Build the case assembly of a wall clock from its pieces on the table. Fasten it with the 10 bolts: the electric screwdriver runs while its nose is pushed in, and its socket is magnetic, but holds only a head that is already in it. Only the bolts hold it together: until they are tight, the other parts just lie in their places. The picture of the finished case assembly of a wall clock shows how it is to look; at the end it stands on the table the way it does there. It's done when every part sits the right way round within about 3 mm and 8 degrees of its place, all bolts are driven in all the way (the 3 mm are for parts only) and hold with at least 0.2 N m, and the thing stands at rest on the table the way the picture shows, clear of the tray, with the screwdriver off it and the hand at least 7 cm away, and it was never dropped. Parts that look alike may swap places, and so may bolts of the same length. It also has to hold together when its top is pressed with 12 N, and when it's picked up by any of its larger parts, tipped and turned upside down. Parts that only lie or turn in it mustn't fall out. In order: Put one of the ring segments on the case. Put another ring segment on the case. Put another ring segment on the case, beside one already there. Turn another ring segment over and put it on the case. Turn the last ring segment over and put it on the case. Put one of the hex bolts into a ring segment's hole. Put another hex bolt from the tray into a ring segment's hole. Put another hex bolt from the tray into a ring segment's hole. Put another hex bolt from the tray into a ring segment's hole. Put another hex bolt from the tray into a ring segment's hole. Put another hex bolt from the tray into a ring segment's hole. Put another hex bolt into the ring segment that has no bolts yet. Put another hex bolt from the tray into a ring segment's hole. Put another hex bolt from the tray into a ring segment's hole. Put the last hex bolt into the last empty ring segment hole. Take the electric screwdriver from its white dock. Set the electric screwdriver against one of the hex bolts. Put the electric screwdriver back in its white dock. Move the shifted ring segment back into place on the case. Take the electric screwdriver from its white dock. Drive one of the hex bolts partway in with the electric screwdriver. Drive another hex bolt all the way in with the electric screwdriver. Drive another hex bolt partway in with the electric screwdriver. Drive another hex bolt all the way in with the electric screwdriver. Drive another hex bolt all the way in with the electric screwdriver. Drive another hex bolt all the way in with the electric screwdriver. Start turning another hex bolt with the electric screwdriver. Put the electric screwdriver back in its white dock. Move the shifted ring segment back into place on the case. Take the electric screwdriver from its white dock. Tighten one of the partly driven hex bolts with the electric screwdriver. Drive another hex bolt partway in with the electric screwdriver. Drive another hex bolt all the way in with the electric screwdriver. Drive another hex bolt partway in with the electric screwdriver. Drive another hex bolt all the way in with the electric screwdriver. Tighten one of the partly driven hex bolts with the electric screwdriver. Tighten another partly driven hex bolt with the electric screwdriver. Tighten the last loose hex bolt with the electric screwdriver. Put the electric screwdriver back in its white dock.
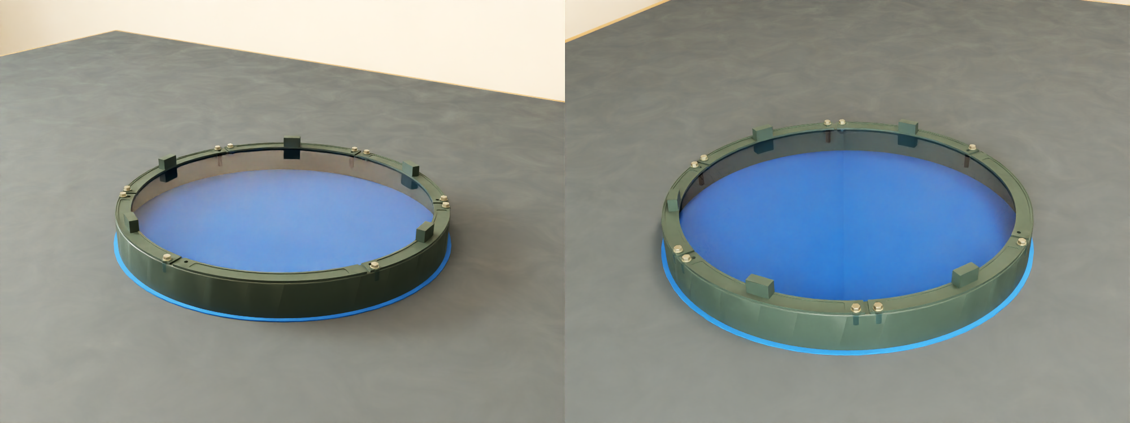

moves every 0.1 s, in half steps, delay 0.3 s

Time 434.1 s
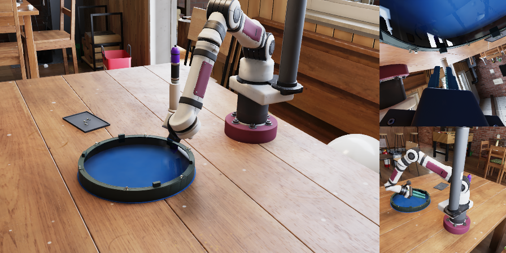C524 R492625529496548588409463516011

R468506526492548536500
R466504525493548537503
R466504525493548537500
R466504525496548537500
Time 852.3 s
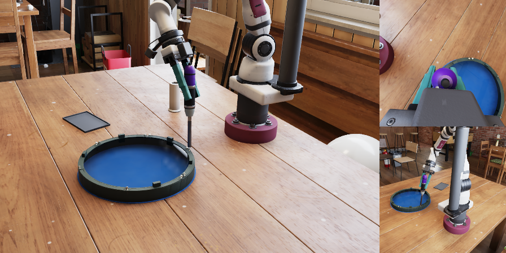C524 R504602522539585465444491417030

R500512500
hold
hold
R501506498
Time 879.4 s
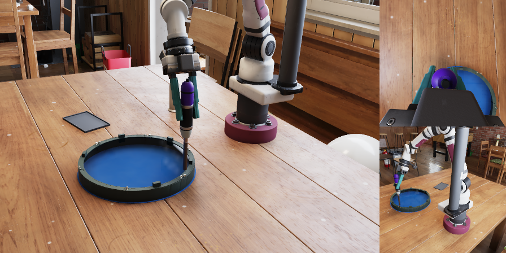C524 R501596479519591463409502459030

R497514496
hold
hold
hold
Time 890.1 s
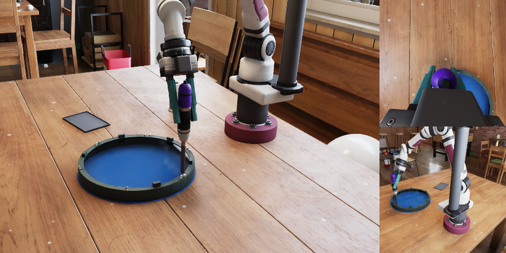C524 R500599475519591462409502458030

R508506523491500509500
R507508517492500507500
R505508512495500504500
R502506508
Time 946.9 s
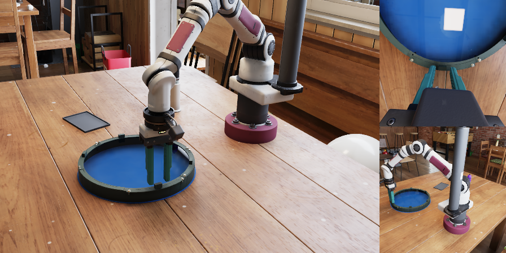C524 R484635468496600499589504546030

hold
hold
R500500500500500500484
hold
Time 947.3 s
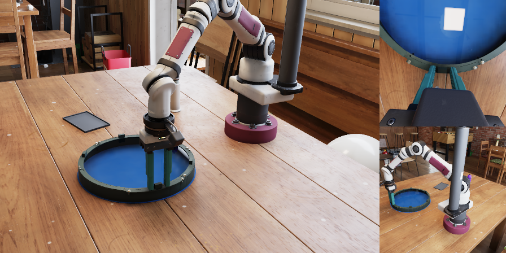C524 R484638468496600499589504546030

hold
hold
hold
hold
R500500500500500500495
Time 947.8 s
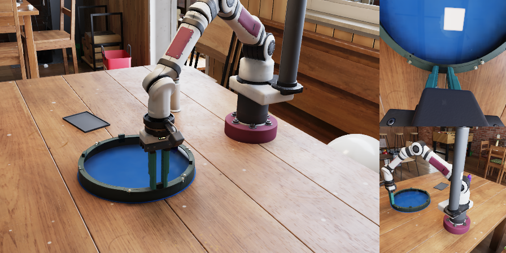C524 R484638468496600499589504546017

hold
hold
hold
hold
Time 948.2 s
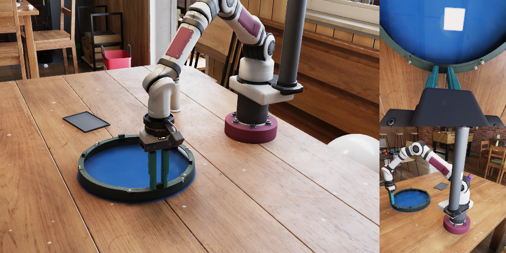C524 R484638468496600499589504546017

hold
hold
hold
hold
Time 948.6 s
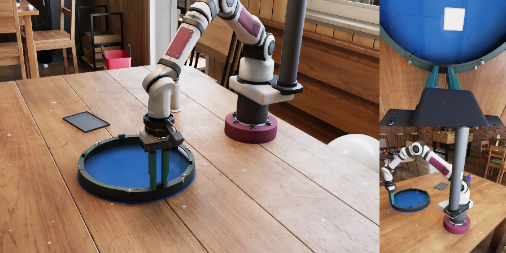C524 R484638468496600499589504546017

hold
hold
hold
hold
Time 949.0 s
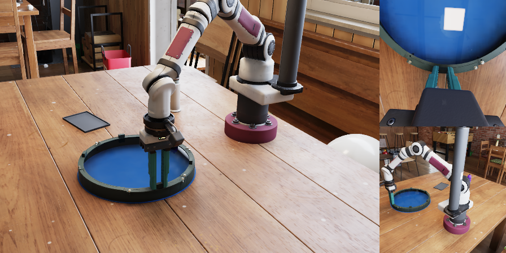C524 R484638468496600499589504546017

R500498500
R500496500
R500492500
R500488500
R499484502
R500486500
hold
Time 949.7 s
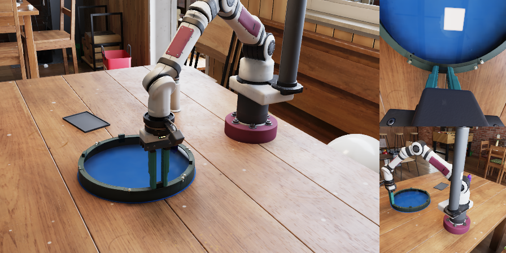C524 R484637468496600499589504546017

R500498500
hold
hold
hold
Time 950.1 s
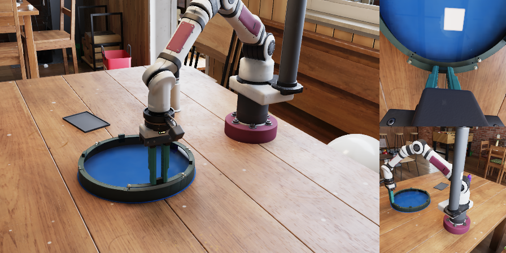C524 R484635468496600499589504546017

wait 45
R497500501
R495502504
R494506506500502500500
R497508505
R498508504
R497508501
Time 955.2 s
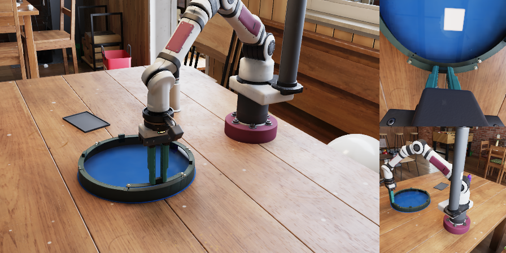C524 R484635468496600499589504546017

R498506499
R500504500
hold
hold
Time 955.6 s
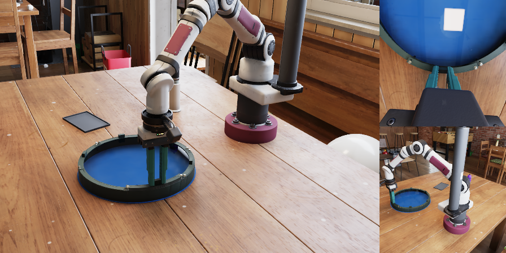C524 R483637469496600499589504545017

hold
hold
hold
hold
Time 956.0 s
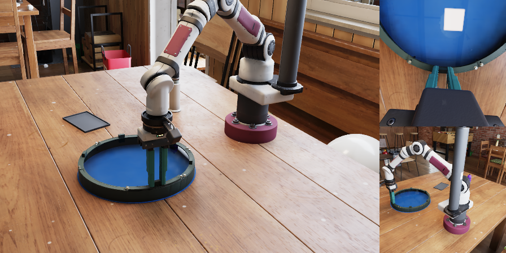C524 R483637469496600499589504545017

hold
hold
hold
hold
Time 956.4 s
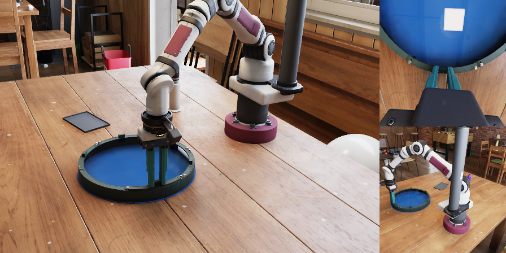C524 R483637469496600499589504545017

hold
hold
hold
hold
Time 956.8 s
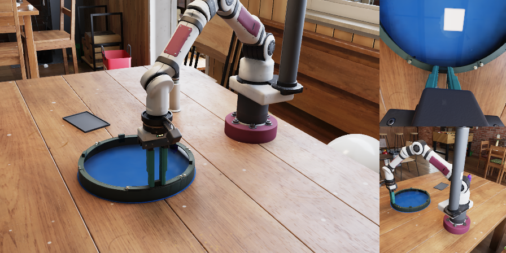C524 R483637469496600499589504545017

hold
hold
hold
hold
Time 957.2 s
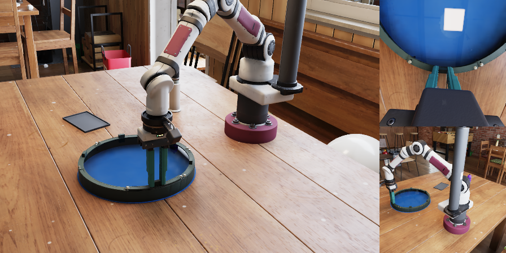C524 R483637469496600499589504545017

hold
hold
hold
hold
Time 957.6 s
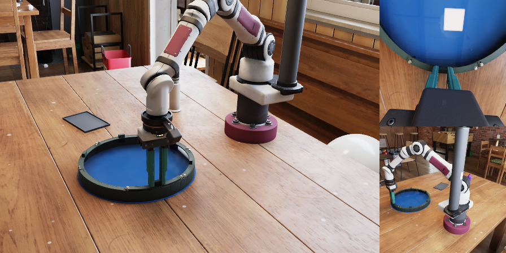C524 R483637469496600499589504545017

hold
hold
hold
hold
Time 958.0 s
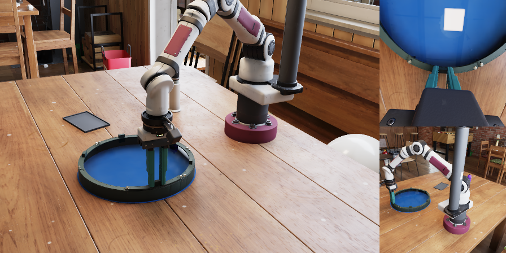C524 R483637469496600499589504545017

hold
hold
hold
hold
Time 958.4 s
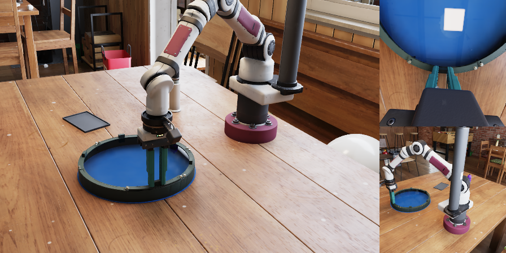C524 R483637469496600499589504545017

hold
hold
hold
hold
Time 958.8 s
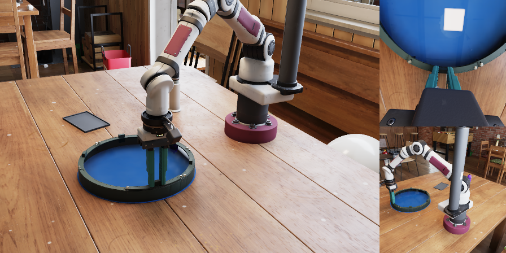C524 R483637469496600499589504545017

hold
hold
hold
hold
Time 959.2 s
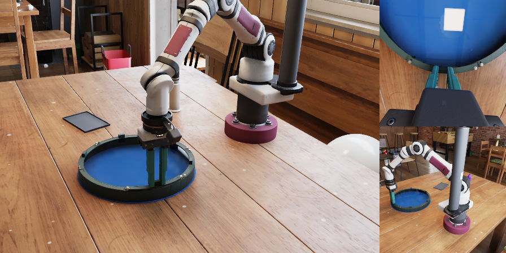C524 R483637469496600499589504545017

hold
hold
hold
hold
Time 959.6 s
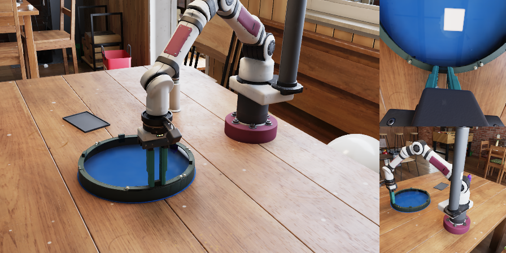C524 R483637469496600499589504545017

hold
hold
hold
hold
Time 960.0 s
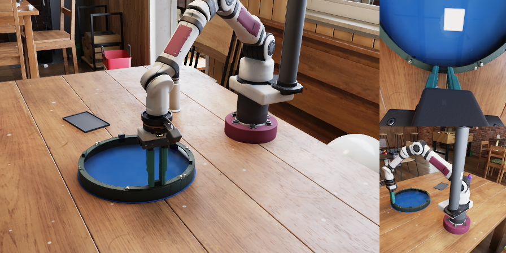C524 R483637469496600499589504545017

hold
hold
hold
hold
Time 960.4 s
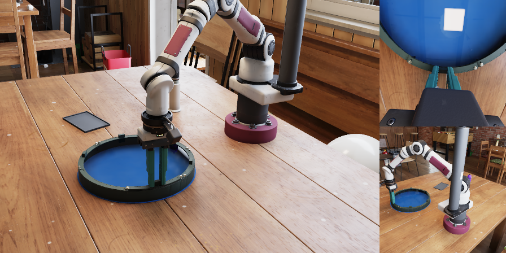C524 R483637469496600499589504545017

hold
hold
hold
hold
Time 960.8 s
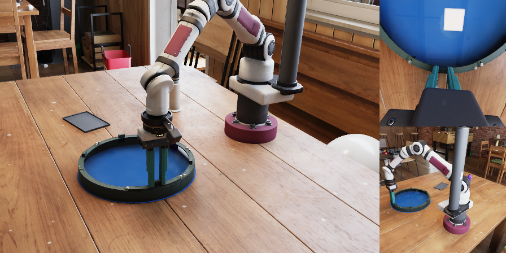C524 R483637469496600499589504545017

hold
hold
hold
hold
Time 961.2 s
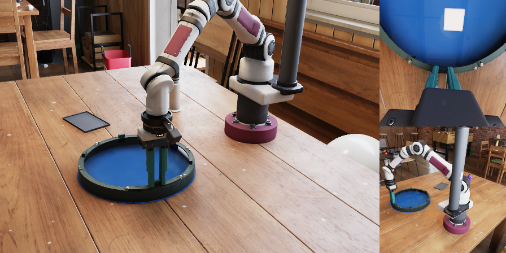C524 R483637469496600499589504545017

hold
R500502500
hold
R501502498
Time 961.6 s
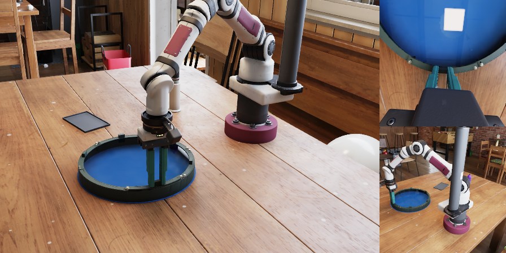C524 R483637469496600499589504545017

R501502498
R500504500
hold
R497502501
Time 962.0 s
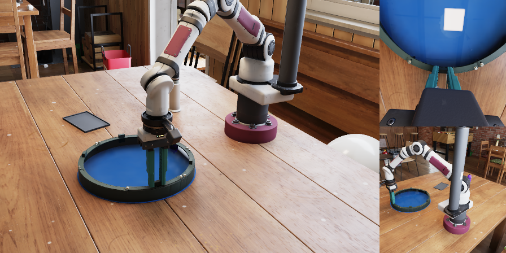C524 R483638469496600499589504545017

hold
hold
hold
hold
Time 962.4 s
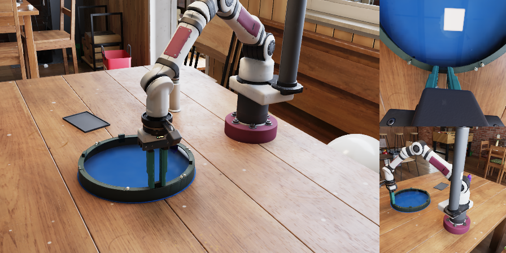C524 R483638469496600499589504545017

hold
hold
hold
hold
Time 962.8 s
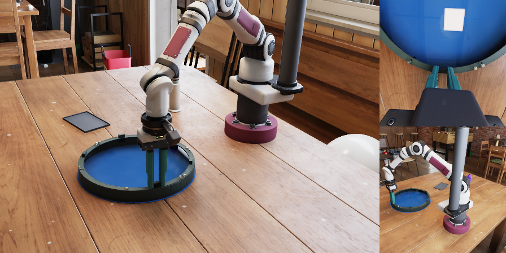C524 R483638469496600499589504545017

hold
hold
hold
hold
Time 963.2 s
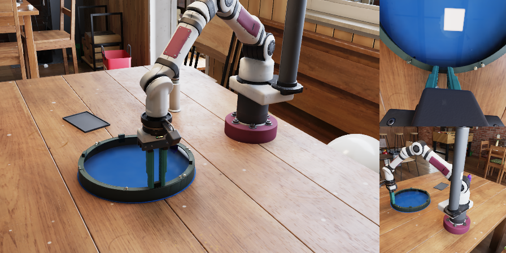C524 R483638469496600499589504545017

hold
hold
hold
hold
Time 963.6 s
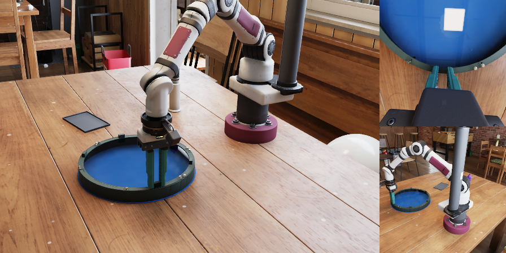C524 R483638469496600499589504545017

hold
hold
hold
hold
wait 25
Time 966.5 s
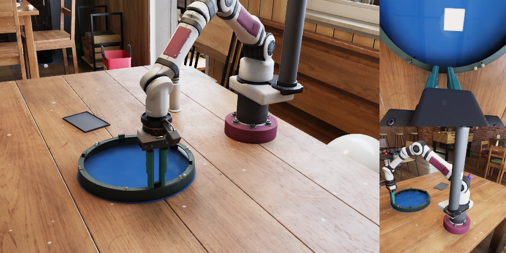C524 R483638469496600499589504545017

hold
hold
hold
hold
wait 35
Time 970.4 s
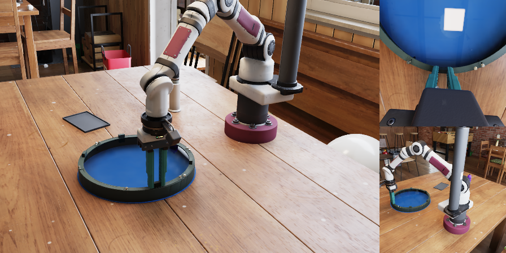C524 R483638469496600499589504545017

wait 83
R500502500500500500515
R500502500500500500508
hold
hold
R500498500
R500494500
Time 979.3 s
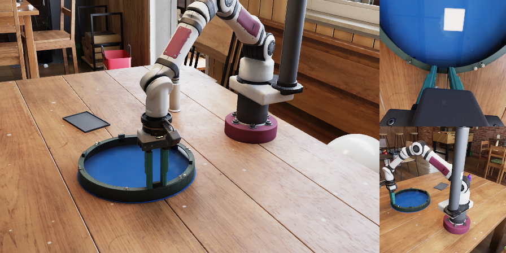C524 R483638469496600499589504545031

R500486504
R501472512502502501500
R499460531504504502500
R501460562505506503500
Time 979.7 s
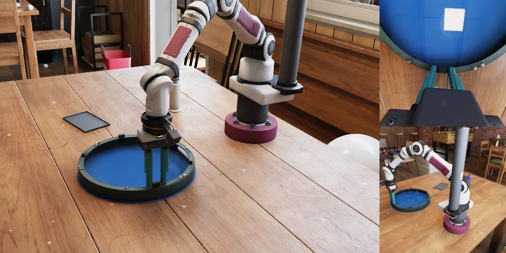C524 R483637469496600499589504545025

R502468585507506504500
R499476602510504503500
R497480607512504504500
R496480609512508504500
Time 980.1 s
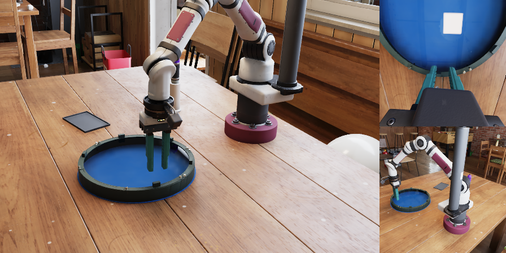C524 R483630478494600501591505542025

R496480609513510505527
R496482612514510503500
R498484613516512504500
R501484612516514504500
